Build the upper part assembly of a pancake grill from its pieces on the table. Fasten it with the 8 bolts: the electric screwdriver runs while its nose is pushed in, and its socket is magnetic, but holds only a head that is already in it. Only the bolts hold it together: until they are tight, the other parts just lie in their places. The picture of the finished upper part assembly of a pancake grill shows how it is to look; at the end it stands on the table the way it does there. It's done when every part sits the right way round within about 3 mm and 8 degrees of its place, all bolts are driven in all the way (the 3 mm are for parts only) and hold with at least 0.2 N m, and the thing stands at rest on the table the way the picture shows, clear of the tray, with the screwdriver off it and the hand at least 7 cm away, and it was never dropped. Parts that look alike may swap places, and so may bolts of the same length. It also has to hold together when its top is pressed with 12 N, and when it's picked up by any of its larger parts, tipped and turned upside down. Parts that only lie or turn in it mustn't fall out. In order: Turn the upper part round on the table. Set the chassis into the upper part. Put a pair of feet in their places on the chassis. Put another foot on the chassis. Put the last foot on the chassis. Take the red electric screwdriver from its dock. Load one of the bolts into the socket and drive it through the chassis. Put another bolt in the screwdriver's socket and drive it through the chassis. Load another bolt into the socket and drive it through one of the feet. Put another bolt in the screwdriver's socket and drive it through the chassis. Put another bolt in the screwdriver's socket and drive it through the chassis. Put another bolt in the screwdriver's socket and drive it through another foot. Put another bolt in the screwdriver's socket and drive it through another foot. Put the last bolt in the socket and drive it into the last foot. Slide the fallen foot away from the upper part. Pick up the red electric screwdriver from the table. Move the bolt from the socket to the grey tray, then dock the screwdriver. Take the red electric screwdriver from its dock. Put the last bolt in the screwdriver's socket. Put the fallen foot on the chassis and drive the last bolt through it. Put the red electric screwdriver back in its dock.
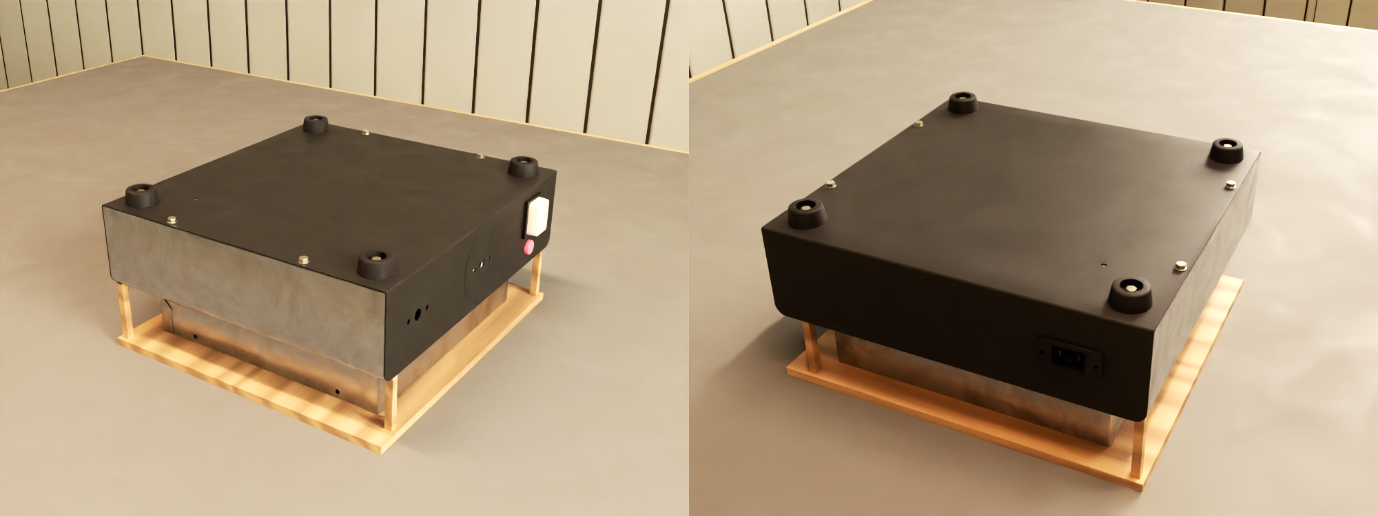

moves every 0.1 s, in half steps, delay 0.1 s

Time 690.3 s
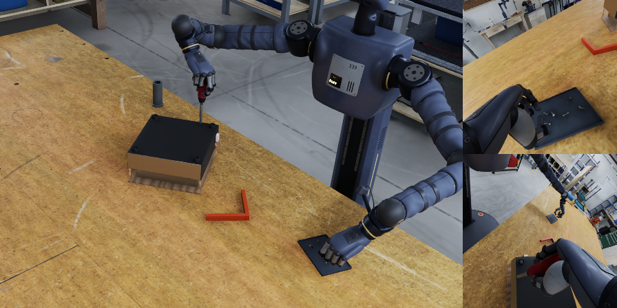C533 R490729689496600502570504429020t515527624i524562625m506563625r490543556l478542551e497713769 L589782552488596525590500543003t518466606i518440608m506457574r490460566l479461560e681728595

R498498499
R501498498i496482493
hold
R502498501
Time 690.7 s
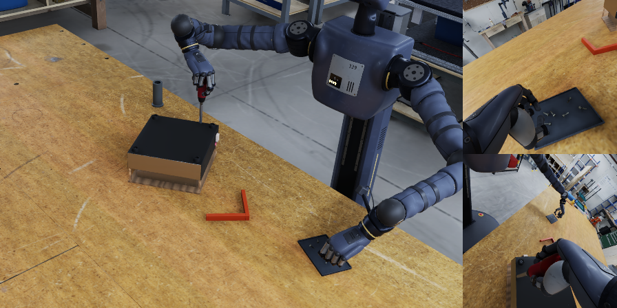C533 R490728689497600502570504429021t515527624i524562625m506563625r490543556l478542551e497713769 L589782552488596525590500543003t518466606i518440608m506457574r490460566l479461560e681728595

R502500501
R500502500
R500506500
R500508500
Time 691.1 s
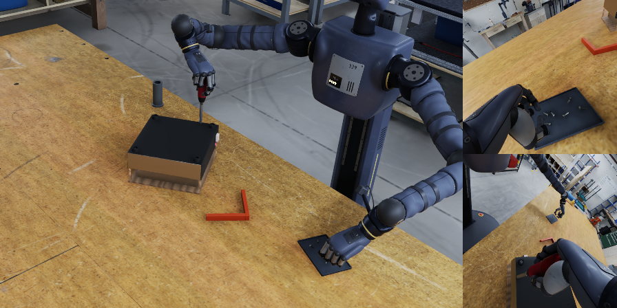C533 R490728689496600502570504429021t515527624i523562625m506563625r490543556l478542551e497713769 L589782552488596525590500543003t518466606i518440608m506457574r490460566l479461560e681728595

R500508500t504536484
hold
hold
hold
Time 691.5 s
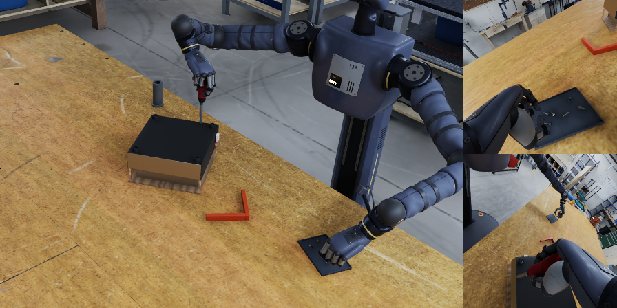C533 R490729689496600502570504429021t515527624i523562625m506563625r490543556l478542551e497713769 L589782552488596525590500543003t518466606i518440608m506457574r490460566l479461560e681728595

hold
R500506500
hold
hold
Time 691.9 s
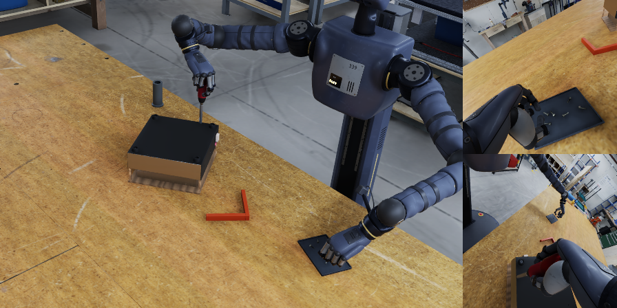C533 R490729689496600502570504429021t515527624i523562625m506563625r490543556l478542551e497713769 L589782552488596525590500543003t518466606i518440608m506457574r490460566l479461560e681728595

hold
Ri497482493
hold
hold
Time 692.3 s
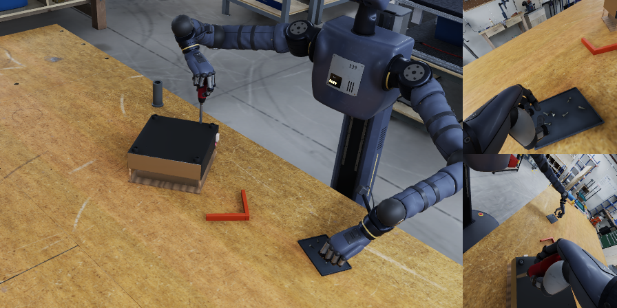C533 R490729689496600502570504429021t514527624i523562625m506563625r490543556l478542551e497713769 L589782552488596525590500543003t518466606i518440608m506457574r490460566l479461560e681728595

Ri498483493
hold
hold
hold
